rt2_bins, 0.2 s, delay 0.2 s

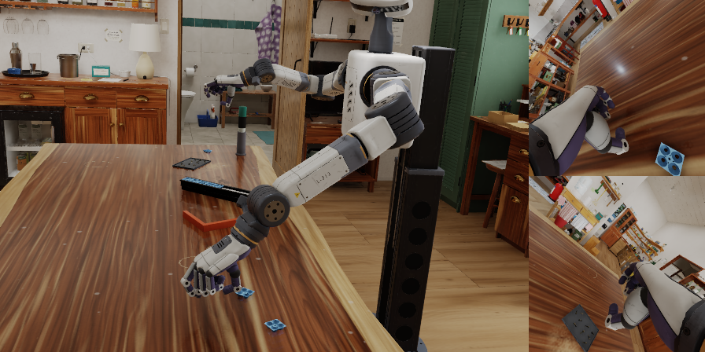R 561 -380 270, 46 -14 -88, 89 3 46, 26, tips 16 19 106, 17 76 107, 6 44 74, -10 40 66, -21 39 60. L 509 671 31, -1 0 -100, -96 -30 1, 27, tips 16 -18 106, 16 -76 107, 6 -44 74, -10 -41 66, -21 -39 59. Base. Camera 475 1655 574, -6 -96 -28, -100 4 5

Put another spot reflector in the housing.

0 128 128 128 128 128 128 185 128 128 128 128 128 128 128 128 128 128 128 128 128 128 128 114 116 126 128 128 84 184 128 128 128 128 128 128 128 128 128 128 128 128 128 128 128 128 128 128
